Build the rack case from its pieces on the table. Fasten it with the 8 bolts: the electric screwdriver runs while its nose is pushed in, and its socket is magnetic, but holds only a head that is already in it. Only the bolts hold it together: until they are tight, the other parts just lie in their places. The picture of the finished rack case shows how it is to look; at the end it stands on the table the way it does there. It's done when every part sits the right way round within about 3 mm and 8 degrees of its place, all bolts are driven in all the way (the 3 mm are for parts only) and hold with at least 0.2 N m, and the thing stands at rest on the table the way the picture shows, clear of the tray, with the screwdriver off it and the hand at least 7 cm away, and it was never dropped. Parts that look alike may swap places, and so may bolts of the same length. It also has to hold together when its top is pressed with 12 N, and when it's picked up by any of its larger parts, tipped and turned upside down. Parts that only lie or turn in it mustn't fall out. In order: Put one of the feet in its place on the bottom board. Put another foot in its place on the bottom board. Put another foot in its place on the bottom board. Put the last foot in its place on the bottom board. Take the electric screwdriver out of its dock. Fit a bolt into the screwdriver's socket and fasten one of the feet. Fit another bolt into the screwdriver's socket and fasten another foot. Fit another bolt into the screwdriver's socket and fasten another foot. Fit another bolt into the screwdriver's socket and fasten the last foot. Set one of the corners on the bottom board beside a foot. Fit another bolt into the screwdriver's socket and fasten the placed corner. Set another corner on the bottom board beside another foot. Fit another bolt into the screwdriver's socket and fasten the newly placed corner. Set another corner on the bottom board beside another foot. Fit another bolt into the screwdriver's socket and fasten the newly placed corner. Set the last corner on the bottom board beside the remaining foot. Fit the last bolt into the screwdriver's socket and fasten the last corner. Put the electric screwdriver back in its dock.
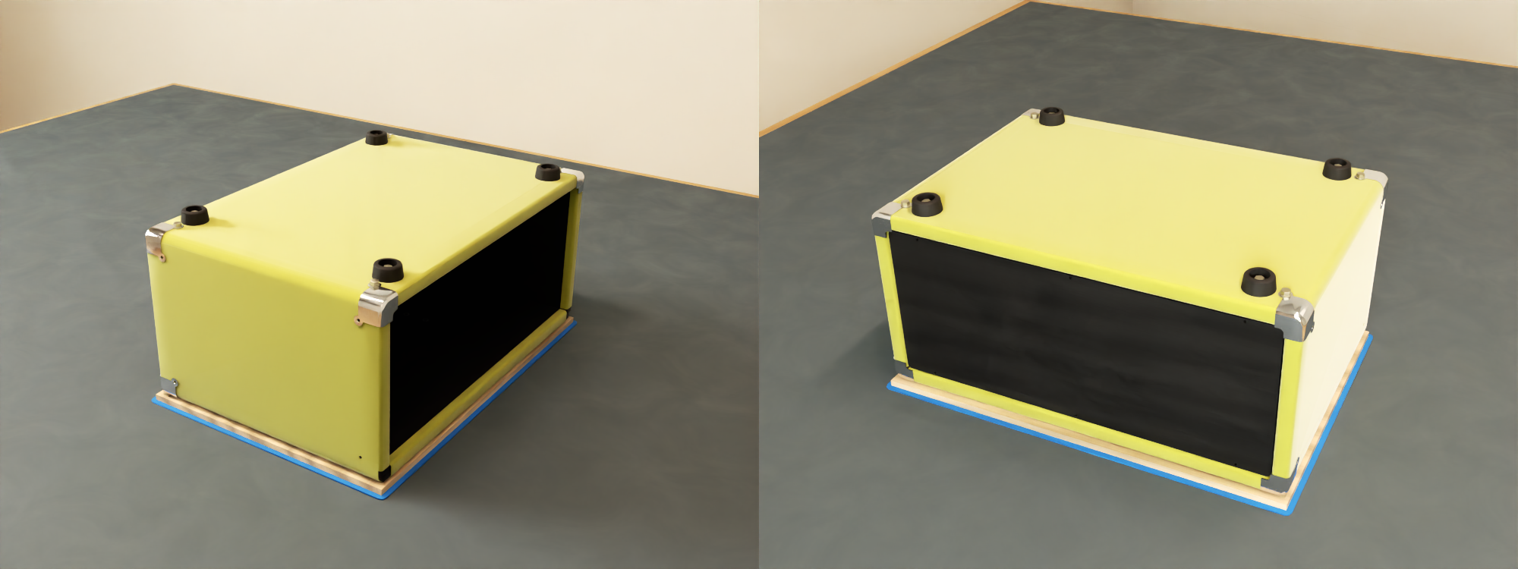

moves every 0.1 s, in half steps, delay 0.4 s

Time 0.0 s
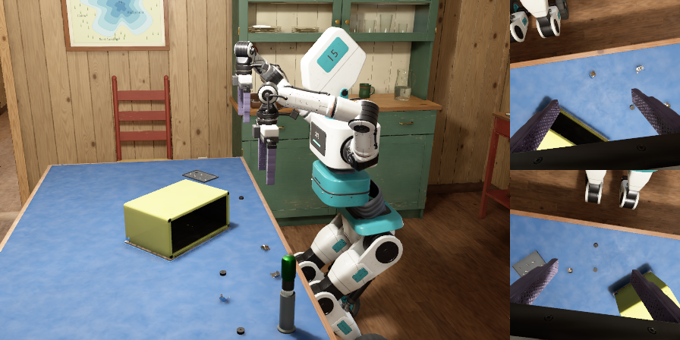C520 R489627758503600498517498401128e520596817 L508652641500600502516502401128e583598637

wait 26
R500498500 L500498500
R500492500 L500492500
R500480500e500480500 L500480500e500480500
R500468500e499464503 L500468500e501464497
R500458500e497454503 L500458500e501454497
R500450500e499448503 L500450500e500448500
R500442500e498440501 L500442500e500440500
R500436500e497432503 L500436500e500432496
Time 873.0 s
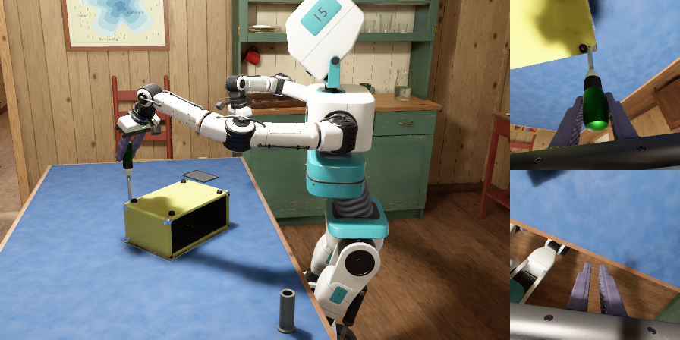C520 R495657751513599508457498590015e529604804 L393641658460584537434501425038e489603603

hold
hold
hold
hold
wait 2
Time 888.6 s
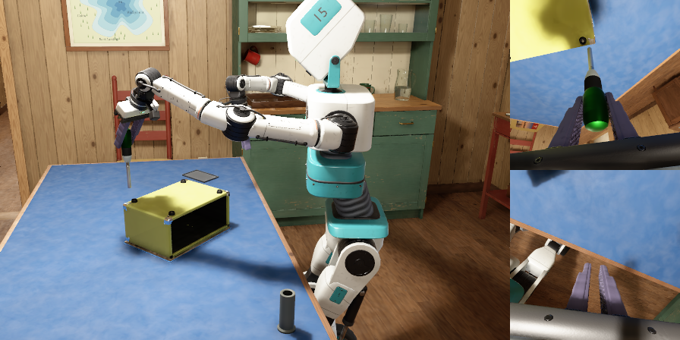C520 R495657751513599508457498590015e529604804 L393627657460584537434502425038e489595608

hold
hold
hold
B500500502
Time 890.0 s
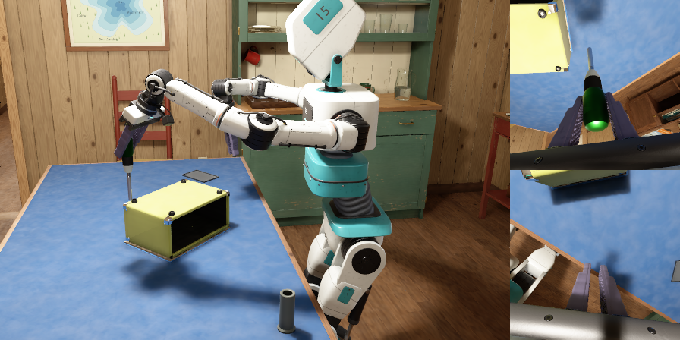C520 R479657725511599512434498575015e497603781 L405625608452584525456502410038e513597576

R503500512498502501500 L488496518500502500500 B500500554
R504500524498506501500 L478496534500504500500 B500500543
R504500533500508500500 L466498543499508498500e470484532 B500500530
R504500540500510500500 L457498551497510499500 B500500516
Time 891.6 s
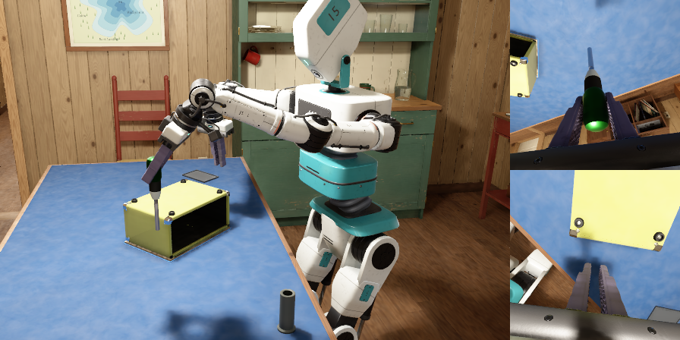C520 R471657698507599514418498557015e474604761 L429625567447584512480502402038e536594572

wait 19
R500498500 L504498500
R500490500 L515500495500502500500
R502480499e502480499 L529502487500506500500
R502466499e502464499 L549502481500508500500
R502454499e504458498 L568504475499512498500
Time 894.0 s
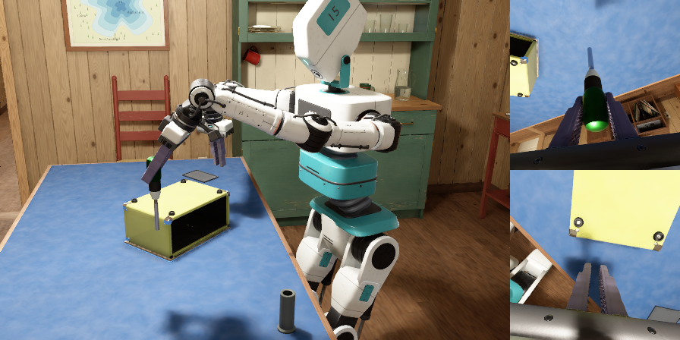C520 R471657698507599514418498557015e474604761 L429625567447584512480502402038e537594571

R502450499e506456498 L584502468499516498500
R500454500e506464498 L592506467501518497500
R498464501 L596502465501518497500
R501480502e504480498 L598502464501518497500
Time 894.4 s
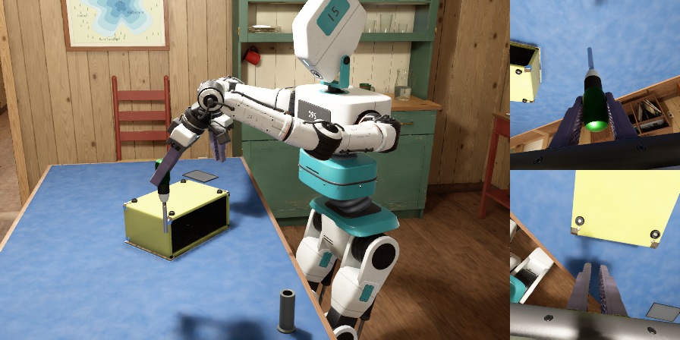C520 R471650698507599514418498557015e475598761 L439626563448584514475501403038e545597561

L596502465501520497500
R500498500 L597502467499520498500
L597502467499520498500
R500500500 L597502467501522497500
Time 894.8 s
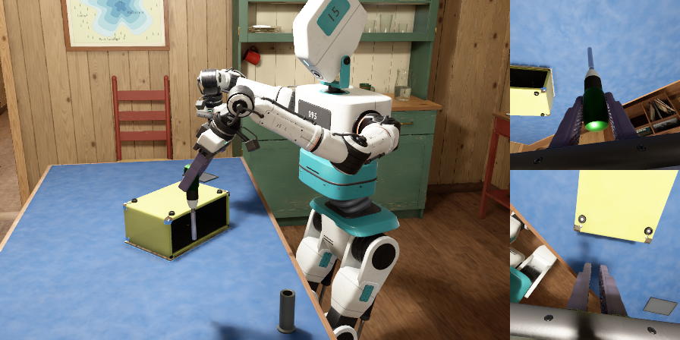C520 R471642698507599514418498557015e476591761 L460627556451585521462501407038e562603550

L596506465502524499500e567504484
L594508466500524500500
L594512466500524500500
L591518469503524501500
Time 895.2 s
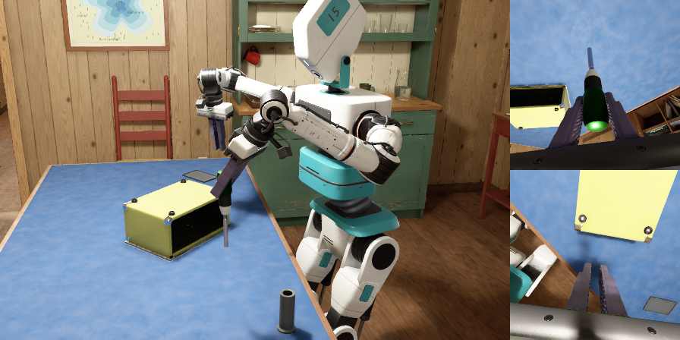C520 R471642698507599514418498557015e476591761 L482628548456585528448501414038e577606544

L584532472503524501500
L571542478501524502500
L552548484501520502500
L534546488500516500500
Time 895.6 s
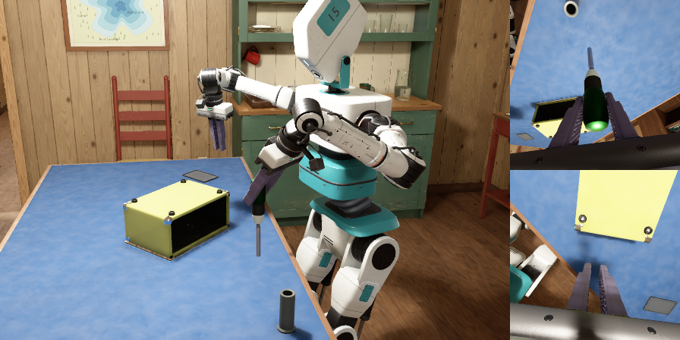C520 R471642698507599514418498557015e476591761 L503631541461585536434501425038e592607542

L518538492
L507526497500504500500
L503512501
hold
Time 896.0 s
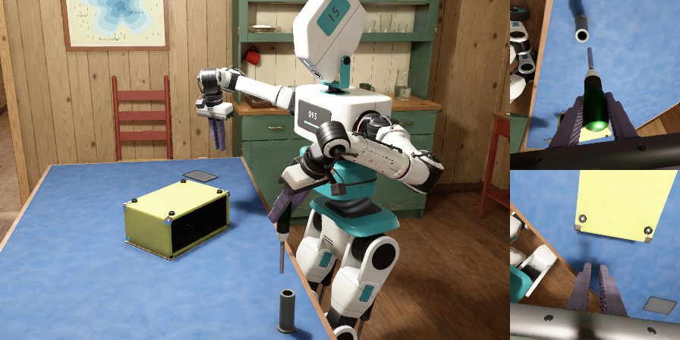C520 R471642698507599514418498557015e476591761 L515641538466584542423500436038e600610542

hold
hold
hold
hold
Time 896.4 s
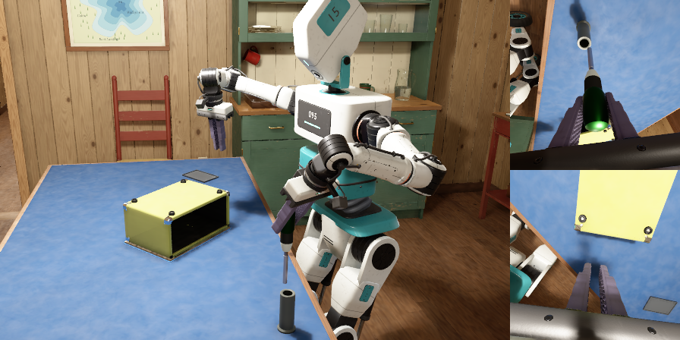C520 R471642698507599514418498557015e476591761 L516645537466584542422500438038e602611542

hold
hold
hold
L500498500
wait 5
L500500500
L501504502
L504508505
L508514508
L508522509
L508532509
L505538507
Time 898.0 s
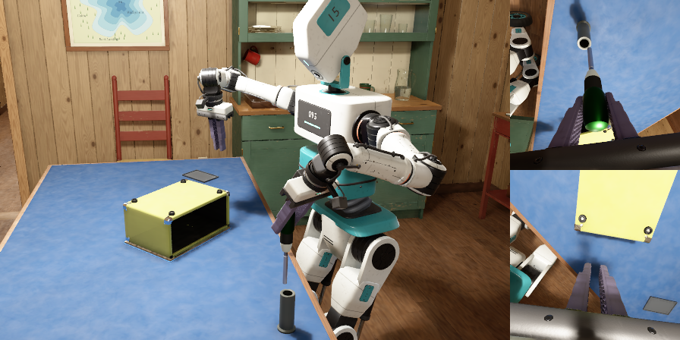C520 R471642698507599514418498557015e476591761 L516646538466584542422500438038e602611543

L504544505
L503550503e514500503
L502556499
L501560497
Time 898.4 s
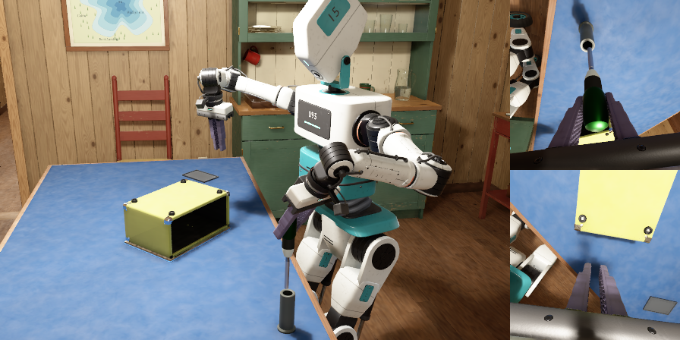C520 R471642698507599514418498557015e476591761 L518652539466584542422500438038e607613543

L500560500
L500552500
L500544500
L500532500
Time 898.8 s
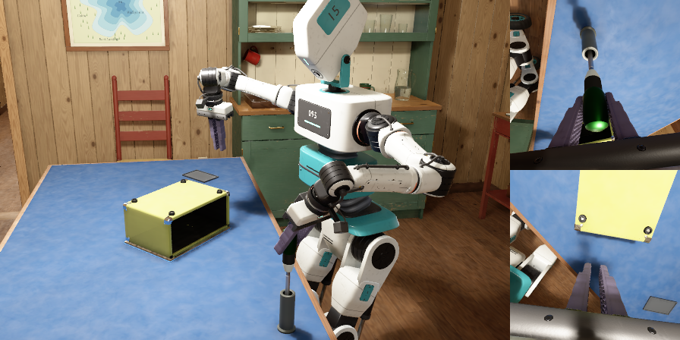C520 R471642698507599514418498557015e476590761 L518664540466584542422500438038e609614544

L501520502
L502512499
L502508499
L501504502
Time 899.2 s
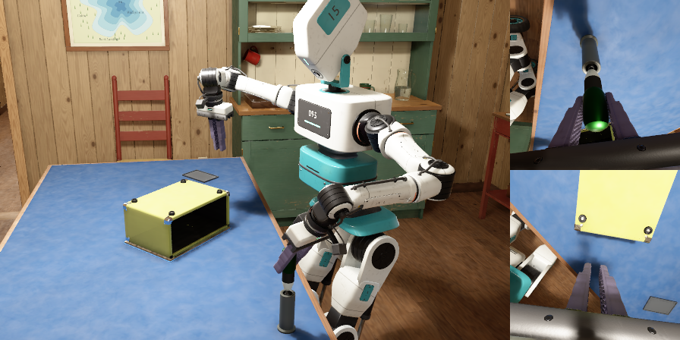C520 R471642698507599514418498557015e476590761 L518676540466584543422500438038e609616544

L499502503
hold
L501500502502500499500
hold
